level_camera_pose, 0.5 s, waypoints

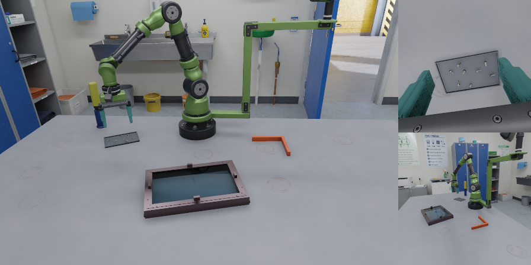R -351 462 1045, 1 100 0, -95 0 -32, 92. Camera 581, -2 45 89, 100 4 0
R412616511501600500405500468092

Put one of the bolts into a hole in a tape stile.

R409615515500600500406500467092
